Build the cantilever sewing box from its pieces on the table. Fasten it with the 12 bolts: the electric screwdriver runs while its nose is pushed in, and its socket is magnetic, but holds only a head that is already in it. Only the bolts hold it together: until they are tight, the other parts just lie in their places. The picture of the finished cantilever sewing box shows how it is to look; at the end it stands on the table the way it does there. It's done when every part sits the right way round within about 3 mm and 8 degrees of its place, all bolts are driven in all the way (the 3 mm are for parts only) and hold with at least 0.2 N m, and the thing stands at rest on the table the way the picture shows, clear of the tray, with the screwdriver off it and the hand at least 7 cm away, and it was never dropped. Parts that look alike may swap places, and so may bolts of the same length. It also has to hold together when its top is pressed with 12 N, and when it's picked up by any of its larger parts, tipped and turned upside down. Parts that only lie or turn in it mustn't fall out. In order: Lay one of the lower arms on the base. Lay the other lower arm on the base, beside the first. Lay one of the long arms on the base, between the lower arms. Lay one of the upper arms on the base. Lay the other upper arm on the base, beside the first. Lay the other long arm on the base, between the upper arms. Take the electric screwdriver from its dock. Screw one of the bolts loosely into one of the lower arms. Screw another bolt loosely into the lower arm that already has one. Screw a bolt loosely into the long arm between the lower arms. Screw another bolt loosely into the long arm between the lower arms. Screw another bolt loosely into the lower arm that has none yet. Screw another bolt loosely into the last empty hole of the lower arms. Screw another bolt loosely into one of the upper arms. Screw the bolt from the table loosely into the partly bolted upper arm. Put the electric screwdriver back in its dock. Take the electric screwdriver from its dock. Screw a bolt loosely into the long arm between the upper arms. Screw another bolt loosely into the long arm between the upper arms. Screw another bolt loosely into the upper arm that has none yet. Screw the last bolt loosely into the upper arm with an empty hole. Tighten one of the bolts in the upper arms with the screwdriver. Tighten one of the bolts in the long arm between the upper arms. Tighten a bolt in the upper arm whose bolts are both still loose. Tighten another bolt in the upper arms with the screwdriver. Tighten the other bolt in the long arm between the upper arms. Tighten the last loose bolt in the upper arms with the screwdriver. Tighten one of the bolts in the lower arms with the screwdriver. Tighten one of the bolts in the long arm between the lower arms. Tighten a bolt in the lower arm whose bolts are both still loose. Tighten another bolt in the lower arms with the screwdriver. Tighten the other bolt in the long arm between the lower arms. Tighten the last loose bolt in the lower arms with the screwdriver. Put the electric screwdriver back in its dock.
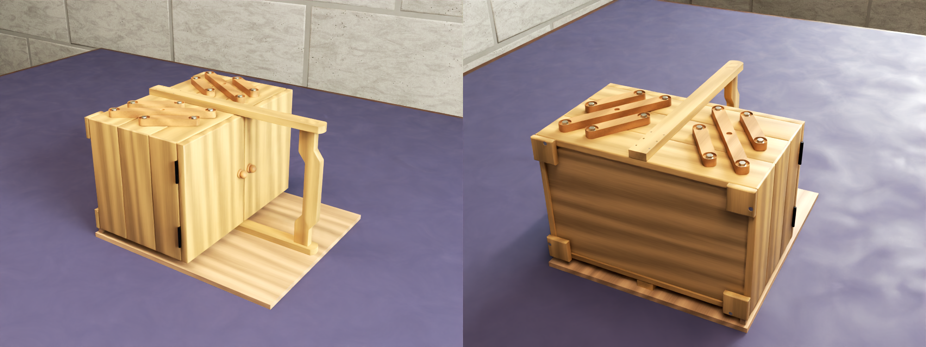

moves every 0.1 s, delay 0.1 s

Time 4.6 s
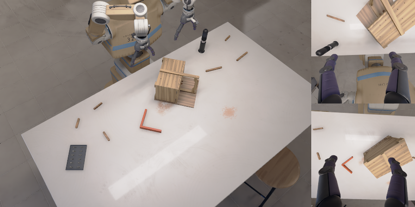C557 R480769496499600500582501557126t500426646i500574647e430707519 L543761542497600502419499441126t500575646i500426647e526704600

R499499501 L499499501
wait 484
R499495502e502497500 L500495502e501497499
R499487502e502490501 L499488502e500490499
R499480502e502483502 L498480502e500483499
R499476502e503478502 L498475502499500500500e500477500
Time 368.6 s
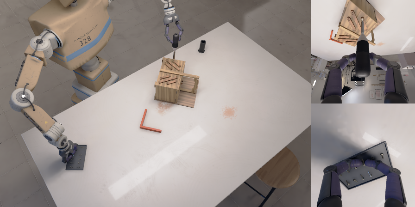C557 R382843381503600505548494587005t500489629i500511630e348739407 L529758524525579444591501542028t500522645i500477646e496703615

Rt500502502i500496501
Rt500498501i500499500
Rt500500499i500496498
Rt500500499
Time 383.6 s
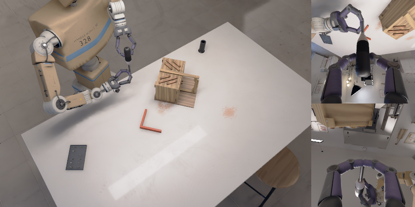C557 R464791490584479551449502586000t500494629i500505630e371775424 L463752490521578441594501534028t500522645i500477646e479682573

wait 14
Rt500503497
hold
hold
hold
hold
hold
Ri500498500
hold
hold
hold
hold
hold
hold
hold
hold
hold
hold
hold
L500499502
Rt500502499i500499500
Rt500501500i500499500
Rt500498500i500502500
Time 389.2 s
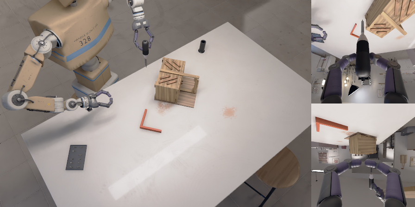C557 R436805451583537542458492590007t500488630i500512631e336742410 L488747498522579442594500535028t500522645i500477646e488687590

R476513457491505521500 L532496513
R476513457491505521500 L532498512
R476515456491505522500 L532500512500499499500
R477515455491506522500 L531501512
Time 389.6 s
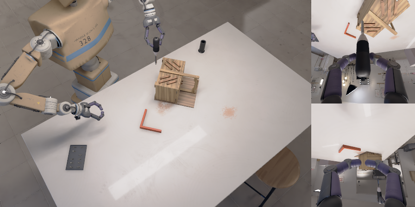C557 R424812432570565530468491594007t500488630i500512631e328735412 L503746503522578442593501537028t500522645i500477646e492690598

R476514455490506521500 L531503512
R476514456490506521500 L531504512499498500500
R477513456490507521500 L531505512e503507506
R477512458490507520500e524497492 L531506512500499499500
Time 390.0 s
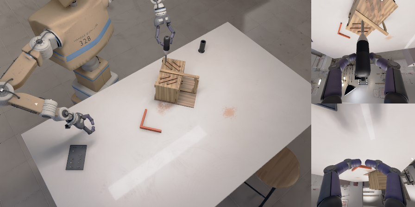C557 R412820412548587515479495598007t500488630i500512631e330734411 L517748507523578442592501538028t500522645i500477646e494695602

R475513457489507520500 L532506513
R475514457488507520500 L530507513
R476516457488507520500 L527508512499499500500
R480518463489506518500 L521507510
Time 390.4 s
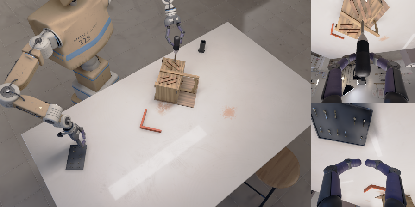C557 R399827390518598496491506599007t500488630i500512631e341734408 L533752512524578442592501539028t500522645i500477646e496698604

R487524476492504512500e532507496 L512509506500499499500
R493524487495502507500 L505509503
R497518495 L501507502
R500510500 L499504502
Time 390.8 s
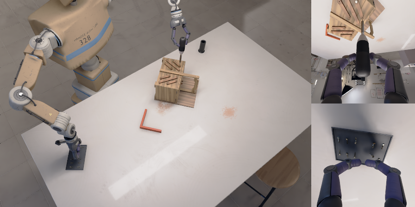C557 R393837381502599487494513599007t500488630i500512631e350737407 L538757514525578442592500540028t500522645i500477646e497701604

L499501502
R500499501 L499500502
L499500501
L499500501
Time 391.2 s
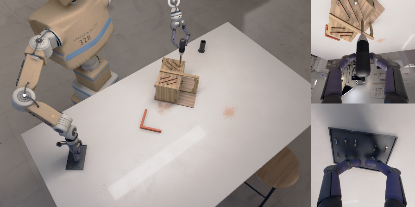C557 R393839381501599486494514599007t500488630i500512631e351738407 L538758514525578442592500540028t500522645i500477646e498701604

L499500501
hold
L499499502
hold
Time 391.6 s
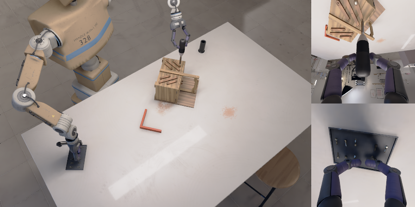C557 R393839380501599486494514599007t500488630i500512631e351738407 L538759513525578442592500540028t500522645i500477646e498702604

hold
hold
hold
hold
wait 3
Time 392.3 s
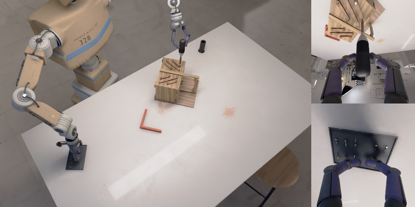C557 R393839380501599486494514599007t500488630i500512631e351738407 L538759513525578442592500540028t500522645i500477646e498702604

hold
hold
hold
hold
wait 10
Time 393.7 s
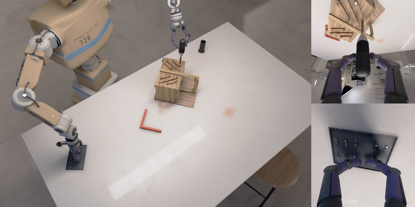C557 R393839380501599486494514599007t500488630i500512631e351738407 L538759513525578442592500540028t500522645i500477646e498702604

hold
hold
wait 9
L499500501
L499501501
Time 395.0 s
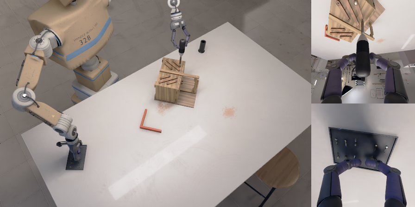C557 R393839380501599486494514599007t500488630i500512631e351738407 L538759513525578442592500540028t500522645i500477646e498702604

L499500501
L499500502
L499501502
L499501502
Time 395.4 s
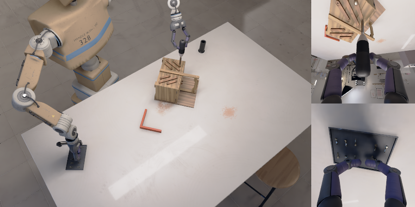C557 R393839380501599486494514599007t500488630i500512631e351738407 L538761513525578442592500540028t500522645i500477646e498703604

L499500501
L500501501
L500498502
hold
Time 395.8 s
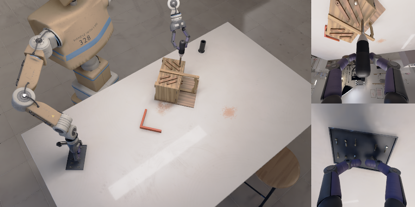C557 R393839380502599486494514599007t500488630i500512631e351738407 L538761513525578442592500540028t500522645i500477646e498703604

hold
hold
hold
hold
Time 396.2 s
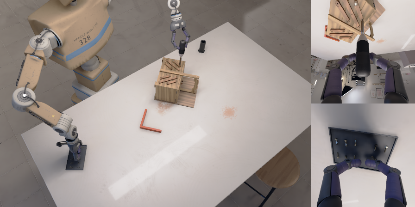C557 R393839380501599486494514599007t500488630i500512631e351738407 L538761513525578442592500540028t500522645i500477646e498703604

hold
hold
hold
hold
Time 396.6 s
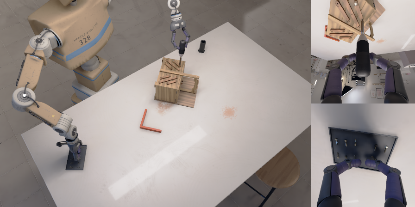C557 R393839380501599486494514599007t500488630i500512631e351738407 L538761513525578442592500540028t500522645i500477646e498703604

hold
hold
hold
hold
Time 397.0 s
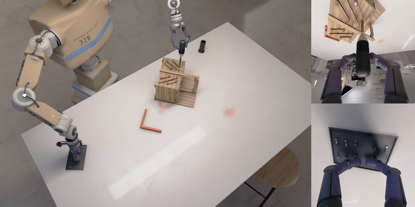C557 R393839380501599486494514599007t500488630i500512631e351738407 L538761513525578442592500540028t500522645i500477646e498703604

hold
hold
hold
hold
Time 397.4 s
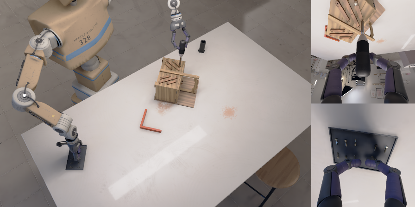C557 R393839380501599486494514599007t500488630i500512631e351738407 L538761513525578442592500540028t500522645i500477646e498703604

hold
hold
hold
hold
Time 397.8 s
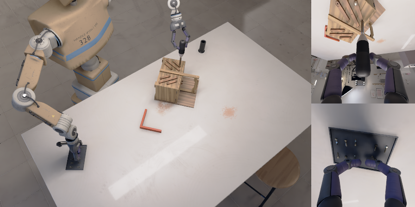C557 R393839380501599486494514599007t500488630i500512631e351738407 L538761513525578442592500540028t500522645i500477646e498703604

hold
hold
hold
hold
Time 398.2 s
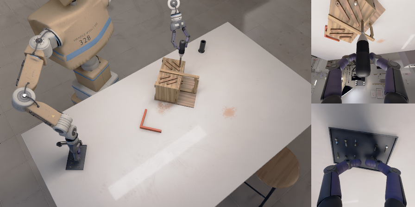C557 R393839380501599486494514599007t500488630i500512631e351738407 L538761513525578442592500540028t500522645i500477646e498703604

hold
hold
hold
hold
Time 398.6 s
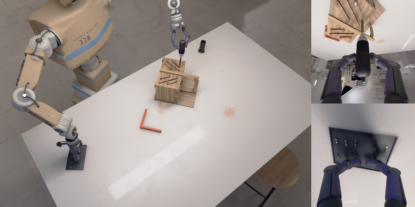C557 R393839380501599486494514599007t500488630i500512631e351738407 L538761513525578442592500540028t500522645i500477646e498703604

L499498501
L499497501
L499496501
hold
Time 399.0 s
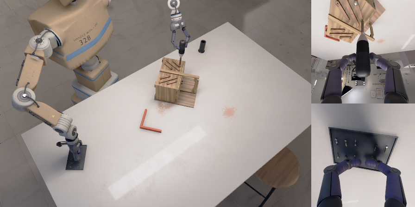C557 R393839380501599486494514599007t500488630i500512631e351738407 L538760513525578442592500540028t500522645i500477646e498702604

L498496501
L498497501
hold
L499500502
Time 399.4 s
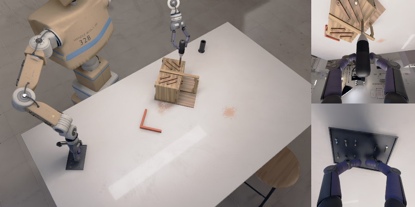C557 R393839380501599486494514599007t500488630i500512631e351738407 L538760513525578442592500540028t500522645i500477646e498702604

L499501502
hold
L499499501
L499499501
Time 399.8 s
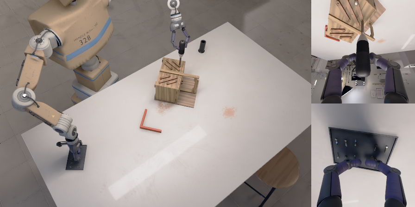C557 R393839380501599486494514599007t500488630i500512631e351738407 L538761513525578442592500540028t500522645i500477646e498703604

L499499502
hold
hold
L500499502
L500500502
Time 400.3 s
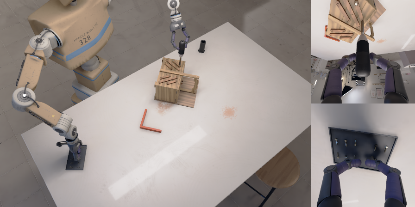C557 R393839381501599486494514599007t500488630i500512631e351738407 L538761513525578442592500540028t500522645i500477646e498703604

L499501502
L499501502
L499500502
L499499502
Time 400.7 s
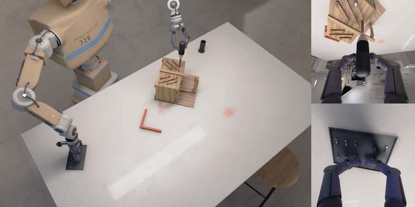C557 R393839380501599486494514599007t500488630i500512631e351738407 L538763513525578442592500540028t500522645i500477646e498704604

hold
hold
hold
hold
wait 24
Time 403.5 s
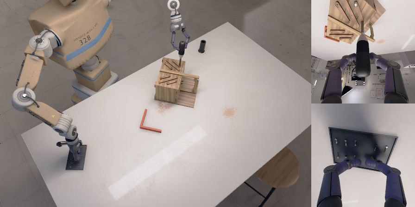C557 R393839380501599486494514599007t500488630i500512631e351738407 L538763513525578442592500540028t500522645i500477646e498704604

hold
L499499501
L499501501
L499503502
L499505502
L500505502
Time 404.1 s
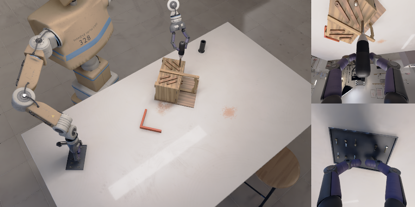C557 R393839380502599486494514599007t500488630i500512631e351738407 L538763513525577442592500540028t500522645i500477646e499704604

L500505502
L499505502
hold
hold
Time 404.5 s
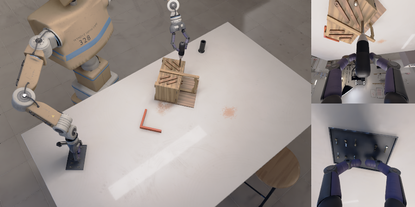C557 R393839380502599486494514599007t500488630i500512631e351738407 L538764513525577442592500540028t500522645i500477646e499705604

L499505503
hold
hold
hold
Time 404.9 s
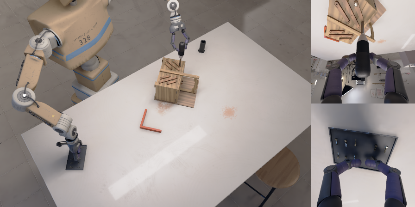C557 R393839380502599486494514599007t500488630i500512631e351738407 L538764513525577442592500540028t500522645i500477646e499705604

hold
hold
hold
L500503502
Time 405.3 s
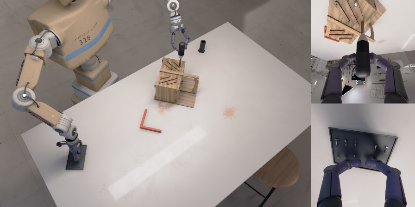C557 R393839380502599486494514599007t500488630i500512631e351738407 L538764513525577442592500540028t500522645i500477646e499705604

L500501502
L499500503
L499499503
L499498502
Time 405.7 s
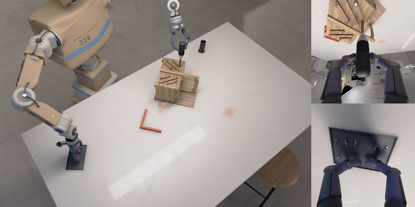C557 R393839380501599486494514599007t500488630i500512631e351738407 L538763513525578442592500540028t500522645i500477646e499704604

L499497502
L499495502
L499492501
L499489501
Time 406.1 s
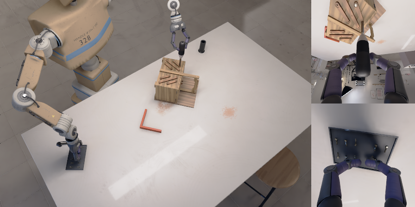C557 R394839380501599486494514599007t500488630i500512631e351738407 L538763513525578443592500540028t500522645i500477646e499704604

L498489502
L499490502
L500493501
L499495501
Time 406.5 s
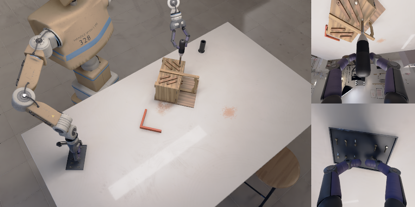C557 R393839380502599486494514599007t500488630i500512631e351738407 L538759513525578442592500540028t500522645i500477646e498702604

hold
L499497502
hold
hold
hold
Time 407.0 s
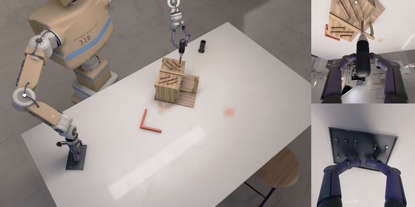C557 R393839380501599486494514599007t500488630i500512631e351738407 L538759513525578442592500540028t500522645i500477646e498702604

hold
hold
hold
hold
hold
hold
hold
hold
hold
hold
hold
hold
hold
hold
hold
hold
hold
hold
hold
hold
hold
hold
hold
hold
hold
hold
Lt500472487
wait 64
R499496501500501500500
R499491499500503500500
R500489495500509500500
R501493488500517500500
R501498486500520500500
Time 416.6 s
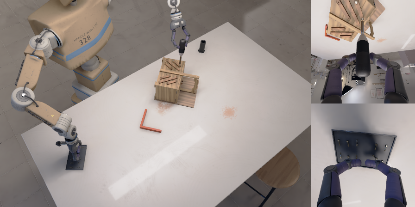C557 R393837379501599486501514599007t500488630i500512631e351737407 L538758513525578442592500540028t500522645i500477646e498702604

R500505492500513501500
R499507497500506501500
R499504500499502500500
hold
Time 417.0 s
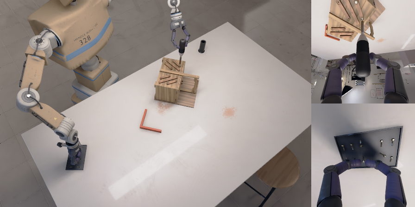C557 R393839375497599487521513597007t500488630i500512631e356739407 L538759513525578442592500540028t500522645i500477646e498702604

Li500541478
hold
hold
hold
hold
